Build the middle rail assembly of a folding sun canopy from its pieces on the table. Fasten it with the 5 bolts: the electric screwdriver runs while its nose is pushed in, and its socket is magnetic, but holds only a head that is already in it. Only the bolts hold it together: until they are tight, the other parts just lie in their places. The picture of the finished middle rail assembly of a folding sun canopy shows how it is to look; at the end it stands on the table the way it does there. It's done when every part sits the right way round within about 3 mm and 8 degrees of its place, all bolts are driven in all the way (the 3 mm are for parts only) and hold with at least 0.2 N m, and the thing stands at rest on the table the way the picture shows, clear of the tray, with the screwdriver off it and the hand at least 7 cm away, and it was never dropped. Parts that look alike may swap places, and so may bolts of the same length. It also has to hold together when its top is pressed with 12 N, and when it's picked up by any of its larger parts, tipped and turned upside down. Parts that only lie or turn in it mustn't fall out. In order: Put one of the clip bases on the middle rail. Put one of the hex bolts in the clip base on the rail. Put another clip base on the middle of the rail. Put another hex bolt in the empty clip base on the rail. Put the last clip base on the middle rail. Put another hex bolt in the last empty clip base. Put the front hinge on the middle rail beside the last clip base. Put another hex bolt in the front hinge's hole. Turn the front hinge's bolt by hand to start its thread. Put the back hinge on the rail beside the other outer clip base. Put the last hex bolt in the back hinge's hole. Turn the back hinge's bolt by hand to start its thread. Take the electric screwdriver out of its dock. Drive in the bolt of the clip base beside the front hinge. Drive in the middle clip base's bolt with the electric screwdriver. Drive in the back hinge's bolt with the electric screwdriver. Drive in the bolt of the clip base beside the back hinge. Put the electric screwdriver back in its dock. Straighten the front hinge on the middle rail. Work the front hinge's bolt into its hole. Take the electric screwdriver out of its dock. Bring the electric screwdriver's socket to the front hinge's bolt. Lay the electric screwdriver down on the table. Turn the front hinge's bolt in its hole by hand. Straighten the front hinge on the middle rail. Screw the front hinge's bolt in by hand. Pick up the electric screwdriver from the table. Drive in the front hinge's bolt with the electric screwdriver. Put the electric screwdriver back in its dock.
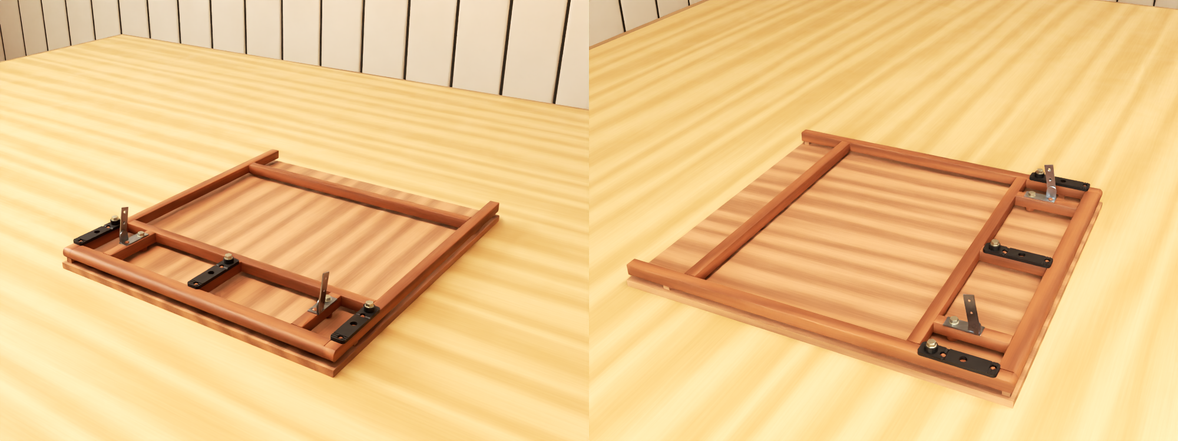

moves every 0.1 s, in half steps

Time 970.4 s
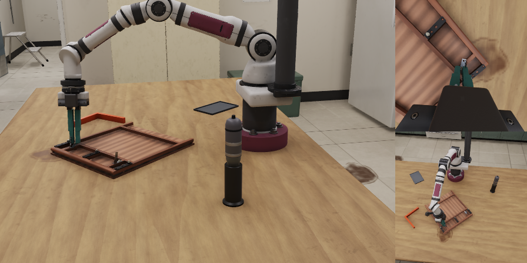C519 R411617568497598483400496495005

hold
hold
hold
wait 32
R500502502500500500507
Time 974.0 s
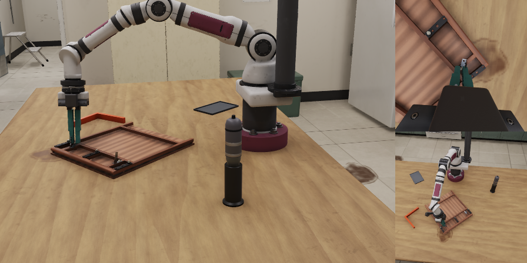C519 R411617568497599483400496494005

hold
hold
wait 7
R500502502500506500500
R500502502501530494500
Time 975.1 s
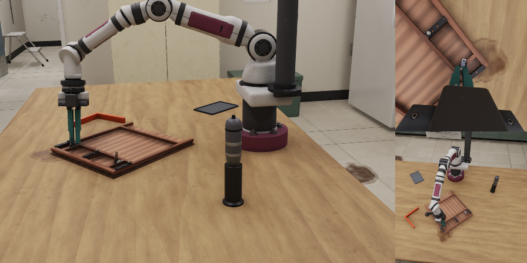C519 R411617568497598483400496495005

R502502502500556490500
R502502500499568487500
R502502500499572487500
R502502498499572487500
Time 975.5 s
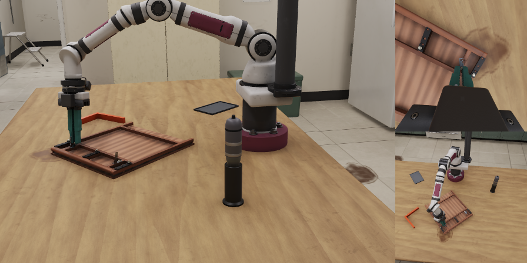C519 R411617568497599484407503537006

R502502498499572487500
R500502498497572487500
R501502496497572487500
R501502496497572487500
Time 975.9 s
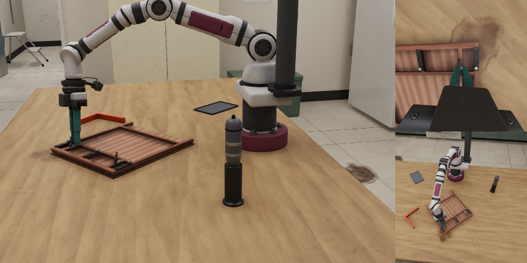C519 R411617568497599484439511578005

R500500498498564489500
R500502498497540493500
hold
hold
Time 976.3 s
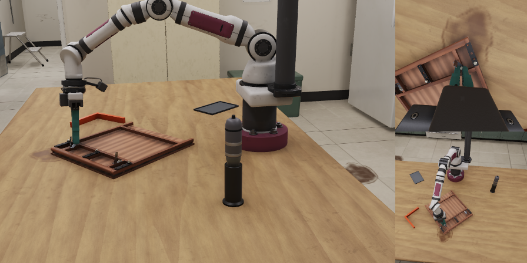C519 R411617568497599483465515593005

R500502498500500500500
hold
R500500498500500500509
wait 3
R500502500500500500514
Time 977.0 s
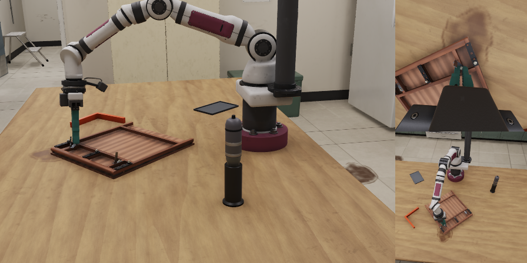C519 R412617567497599483466514593012

R500502500500498500508
R500500500500498500497
hold
R500498500500500500497
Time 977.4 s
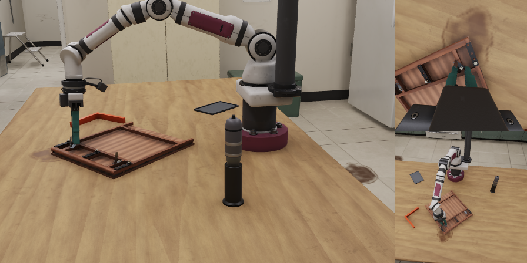C519 R412617567497599484465514593016

hold
R500500500
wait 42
R500498500
R500496500
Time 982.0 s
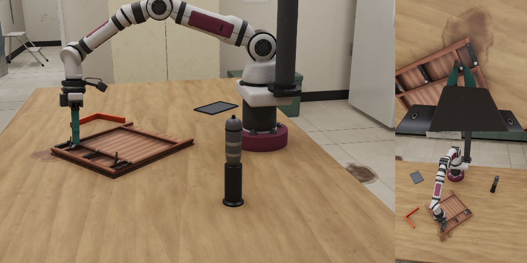C519 R412617567497599484465514593013

R500492502
R502486502
R502476502
R503466503500498500500
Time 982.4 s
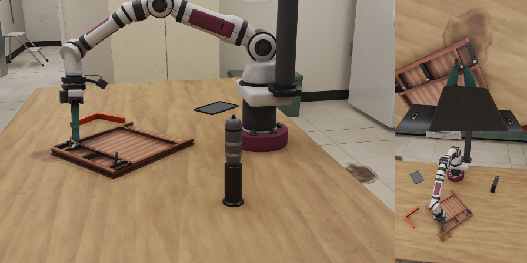C519 R412614568497599484465514593013

R513458495500492500500
R528454484498484502540
R544454467498472502540
R559456456498462502540
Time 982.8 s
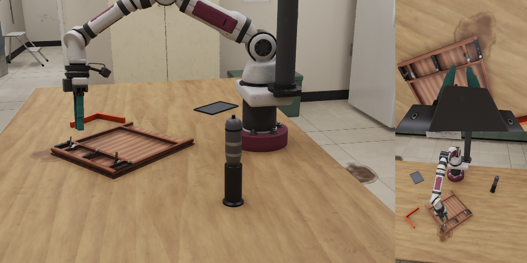C519 R417604565497598482455514588031

R573456443497456503540
R583458435495452503500
R585458433496450501500
R585460435496448501500
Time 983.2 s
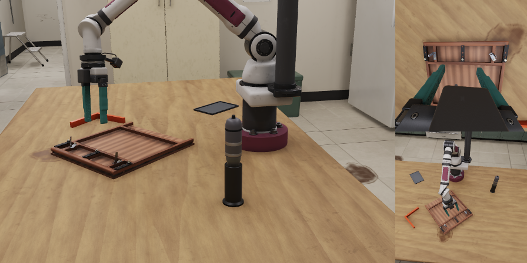C519 R433596552500598480428514568071

R585462433496448501500
R587466432493448503500
R588466430493448503500
R588466428494448501500
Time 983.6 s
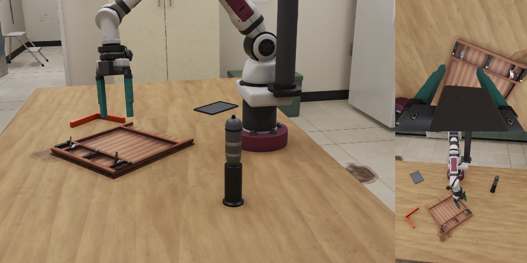C519 R450588539504597478408513537071

R588468430494448501500
R585472433494448501500
R585476433493448503500
R587478434491448502500
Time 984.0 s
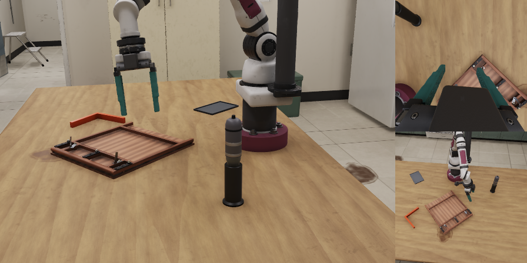C519 R468582525510597478401511501071

R589478432492448500500
R590476430492446500500
R588478428492446500500
R586480427490448500500
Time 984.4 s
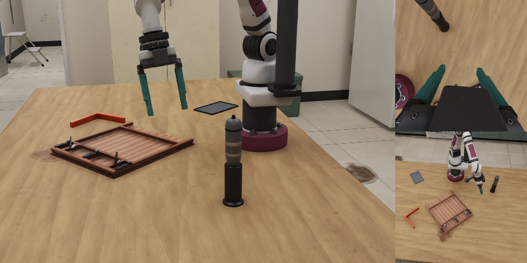C519 R485578510517596478407508464071

R584482427490448500500
R584484429490448500500
R585486431490448500500
R585490435490450500500
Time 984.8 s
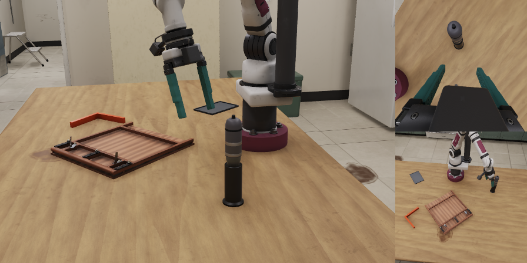C519 R502574496523595480426504432071

R574502445490456500500
R562514455490466498500
R542524467494478499500
R527530480496488499500
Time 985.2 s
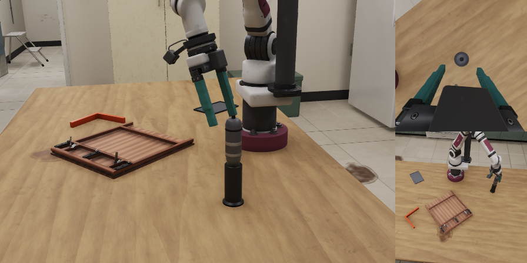C519 R515577486527595483446500416071

R515526489
R507520495
R502510498
hold
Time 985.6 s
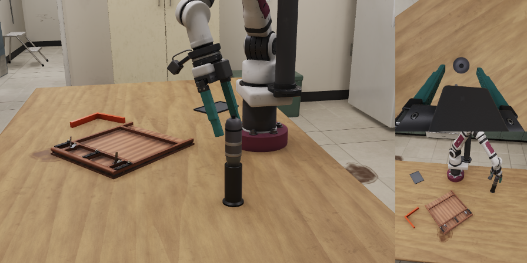C519 R517581485528594482447499415071

R500500500
hold
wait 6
R500500500500500500485
R500504500
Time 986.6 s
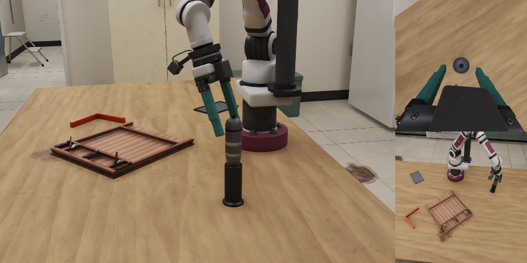C519 R517581485528594482447499415060

R502510498
R507520497
R510528494498500498500
R510532494
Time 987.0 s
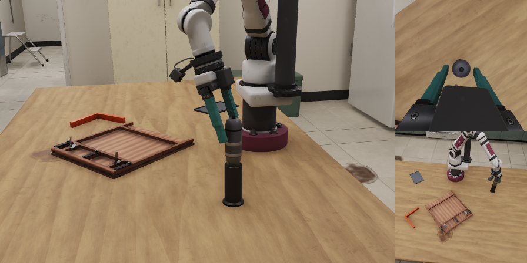C519 R518586484529594481447499415056

R510534494
R512530494
R509524496
R507518497
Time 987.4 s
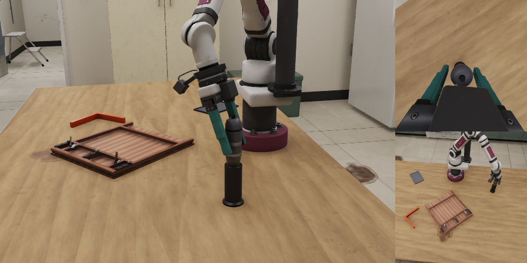C519 R520592483529594481447500415056

R505512497
R504506499
R502502500
hold
R498500500500500500460
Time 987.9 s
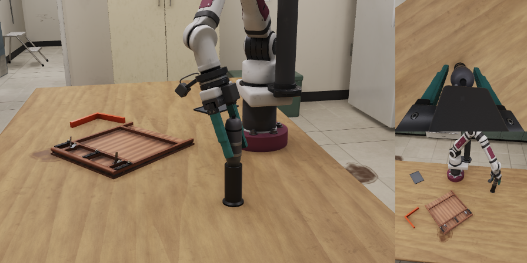C519 R521593483529594481447499415056

R500500500500500500460
R500500500500500500460
R500500500500500500460
R500500500500500500463
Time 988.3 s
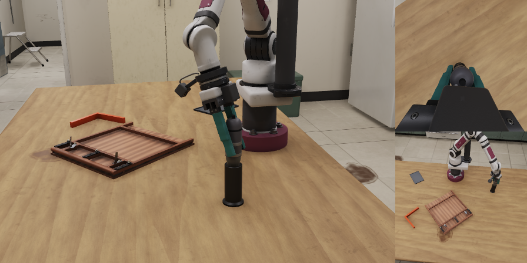C519 R521593483529594481447499415036

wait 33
R500498500
R500492500
R500474500
R500456498502500500500
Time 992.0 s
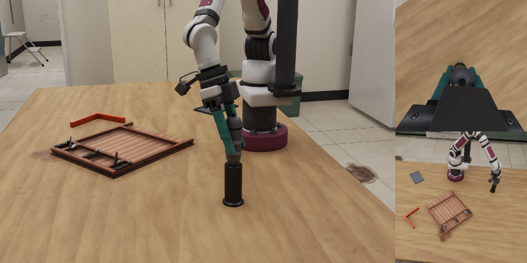C519 R521591483529594481447499415036

R500438500
R498426500
R498418502
R498412502
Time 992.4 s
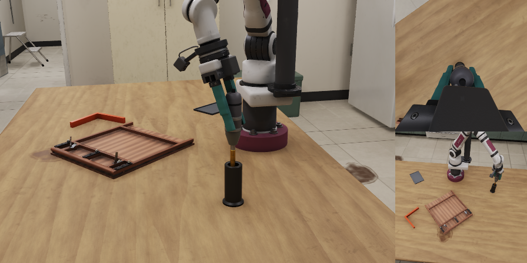C519 R521576483529594482447500415036

R492418506500508500500
R482428516502518498500
R462448530506534499500
R443466542508548500500
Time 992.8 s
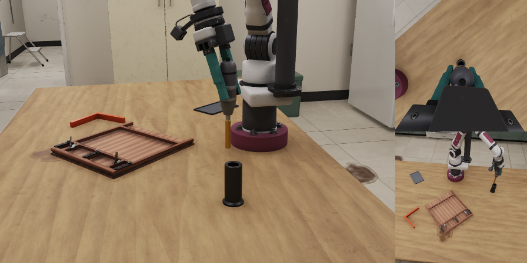C519 R517562487526594480437501423036

R428482553511562498500
R418490563513572499500
R415496569513576499500
R415502569513578499500
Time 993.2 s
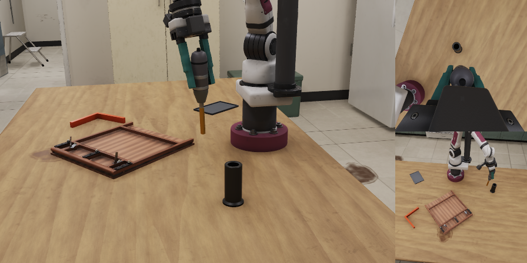C519 R501559499517596476408507461036

R412504570511580498500
R408504571511580498500
R410506572509580498500
R410508572509580498500
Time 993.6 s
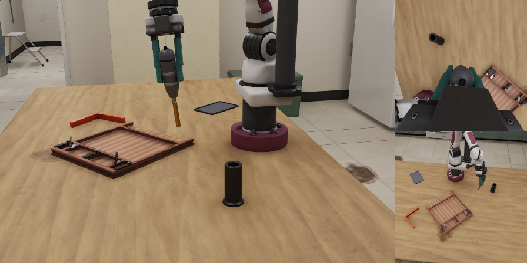C519 R483560513506597475402510517036

R409510576507578497500
R408510578506578499500
R410512578506580499500
R411514574504580499500
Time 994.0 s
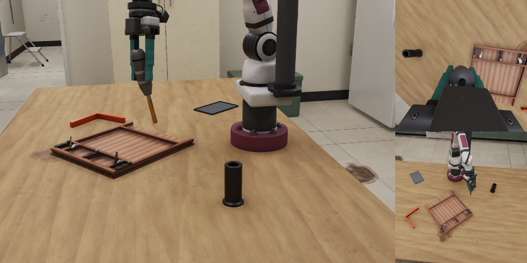C519 R465562529495598479427511567036

R411516574502580498500
R411518574502580500500
R413520577502578500500
R413520577502578500500
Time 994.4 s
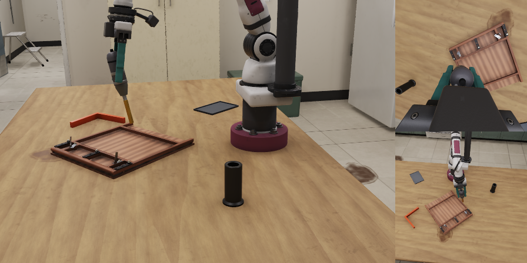C519 R447566544486598485474511596036

R413522577502580502500
R412522578501580504500
R412524578499578504500
R412524578499578504500
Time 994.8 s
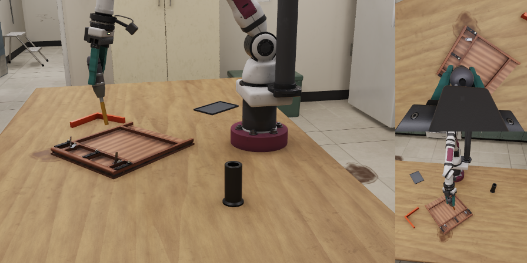C519 R429571560480598495529511595036

R418526574499574506500
R425528569499572506500
R438530556499558506500
R451530542501546506500
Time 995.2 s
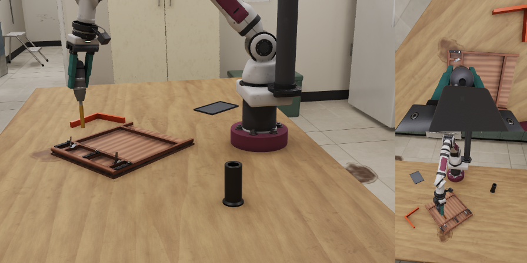C519 R414577573478597504570513570036

R470526524501528504500
R486518509500514502500
R493510503
hold
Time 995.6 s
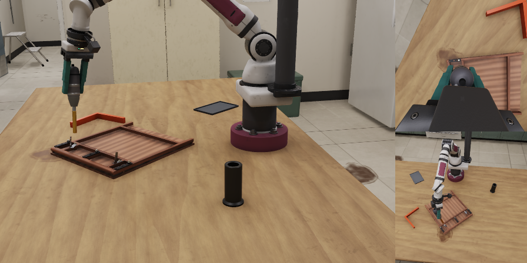C519 R410581576477597507578514560036

hold
hold
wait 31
R500502498
R498508498
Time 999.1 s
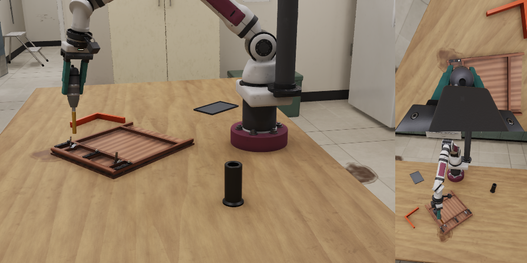C519 R410582576477597507578515561036

R499512496
R499514496
R501514496
R501512496
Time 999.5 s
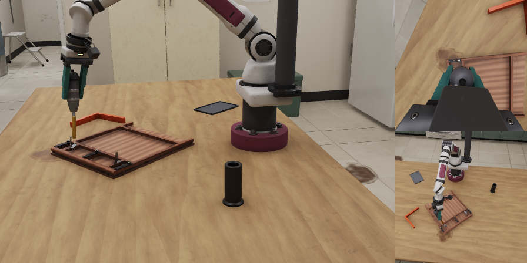C519 R410585576477597507578514561036

R501510496
R500508498
R500506498
hold
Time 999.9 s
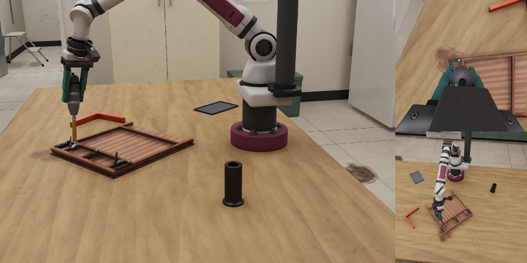C519 R410587575477597507578515561036

R500500498
R500500498
hold
R500500500
R500500500
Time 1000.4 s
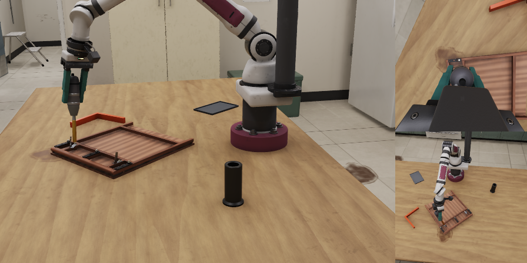C519 R410588575477597507578515561036

R500500498
R500500498
R502500500
R502500502
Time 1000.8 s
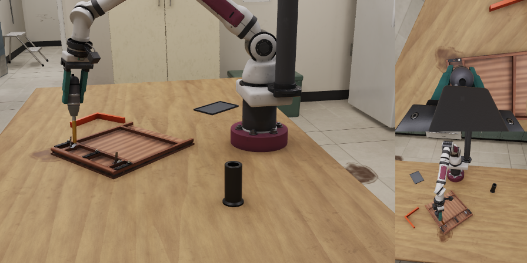C519 R410588575477597507578515561036

R500500502
hold
R498498500
hold
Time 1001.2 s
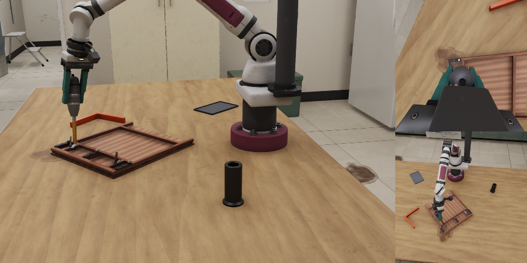C519 R410588575477597507578514561036

R498500498
R498500498500500500500
R500500498
hold
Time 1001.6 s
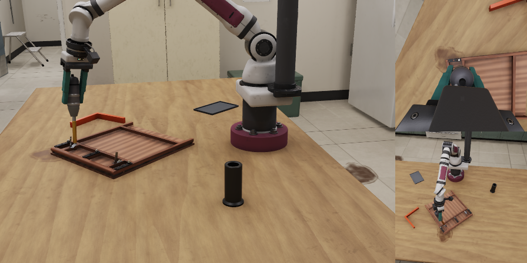C519 R410588575477597507578514561036

R500502500
hold
hold
hold
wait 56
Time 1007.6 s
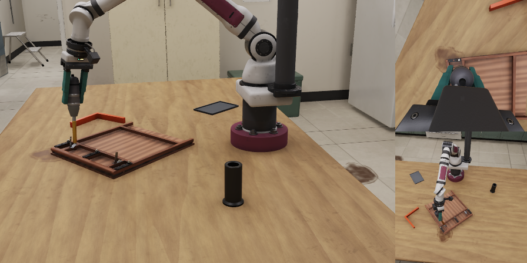C519 R410588575477597507578514561036

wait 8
R500500498500496502500
R500502498500490502500
R498502498500486502500
R500502500500486502500
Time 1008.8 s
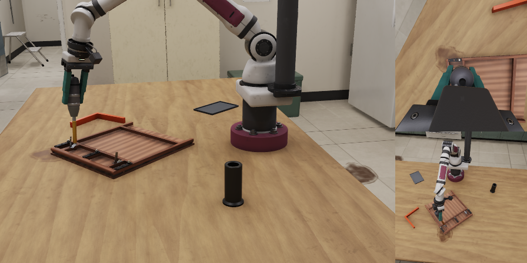C519 R410588575475597506574515565036

R500502500499486504500
R500498500499486504500
R500500500500486502500
R500500500500486502500
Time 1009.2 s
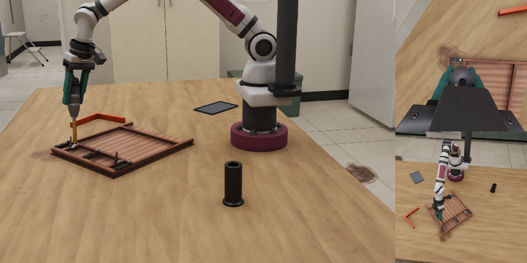C519 R410589574473596503567517572036

R500500500502486502500
R498498498502486502500
R498498500502486502500
R498498500500486502500
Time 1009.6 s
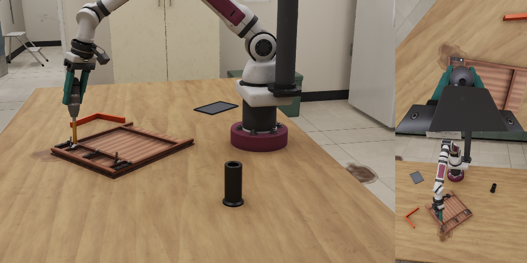C519 R409589574471596500559518579036

R500498500501486504500
R500498498501486504500
R500498500501486504500
R500498500500486502500
